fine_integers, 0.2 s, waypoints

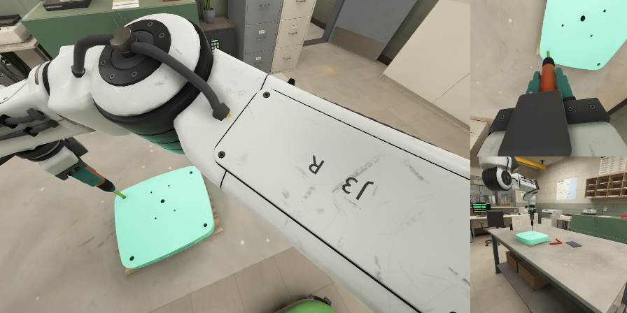R 827 471 986, 0 1 -100, -86 -51 0, 30. Base. Head -20 56. Camera 509 171 1376, 52 -19 -83, -34 -94 0
82720,47148,98592,-27287,15501,83,3035,0,0,0,-3465,9788

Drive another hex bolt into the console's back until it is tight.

82703,47158,98665,-27292,15499,78,126,0,-3,0,-3459,9788
